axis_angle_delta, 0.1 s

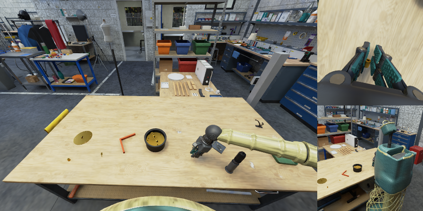R 543 -233 68, -1 26 -97, 100 6 0, 14. Base. Camera 136 1 795, 79 2 -61, 3 -100 0

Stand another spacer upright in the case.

position: 0.1 1.2 1.0; rotation: 0.81 0.02 -0.58 8.6; gripper: 0.8
base: 0.0 0.0 0.0
